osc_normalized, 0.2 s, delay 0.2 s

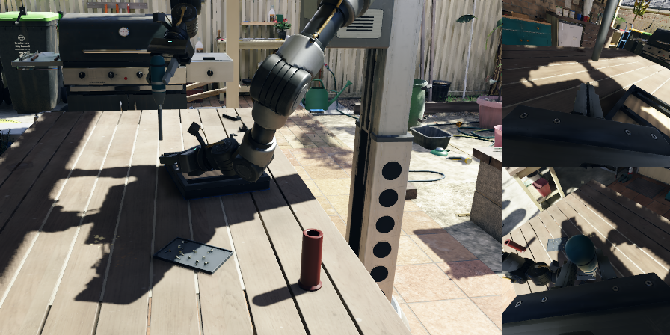R 564 173 330, 33 70 -64, 91 -42 0, 36. L 554 179 112, 80 -57 -21, -58 -81 0, 2. Base. Camera 453 1438 543, -10 -93 -34, -99 10 2

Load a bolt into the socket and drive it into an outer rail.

[-0.032, 0.012, -0.068, 0.000, 0.000, 0.000, 0.99, 0.000, 0.000, 0.000, 0.000, 0.000, 0.000, 0.91, 0.000, 0.000, 0.000]
